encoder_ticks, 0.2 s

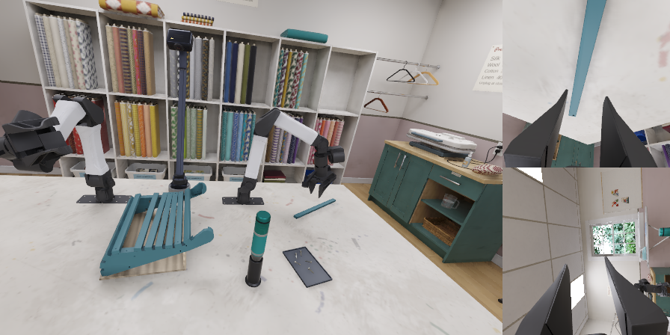R joints -7 3 122 -85 25 -42, 481 -211 388, 38 87 32, 11 30 -95, 44. L joints -78 6 106 52 101 40, 125 625 83, -14 30 -94, -87 -49 -3, 44. Camera 990 135 556, -91 18 -37, 15 98 11
1964,2086,3431,1083,2327,1574,44,1165,2118,3256,2641,3203,2508,44

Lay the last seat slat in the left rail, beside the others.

1964,2086,3431,1083,2327,1574,44,1199,2119,3329,2583,3227,2527,44
